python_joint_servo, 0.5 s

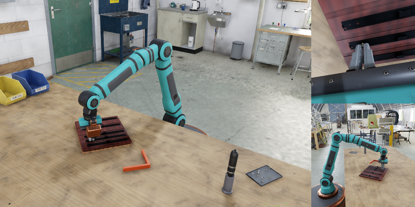R joints 10 15 98 0 66 -66, 774 -128 42, 0 0 -100, -83 56 0, 6. Base. Camera 1671 808 858, -77 -47 -43, -54 84 5
arm.servo_j([0.176, 0.260, 1.713, 0.000, 1.148, -1.148])
arm.gripper.move(0.006)
base.move(0.000, 0.000, 0.000)

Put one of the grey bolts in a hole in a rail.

arm.servo_j([0.176, 0.262, 1.717, 0.000, 1.142, -1.148])
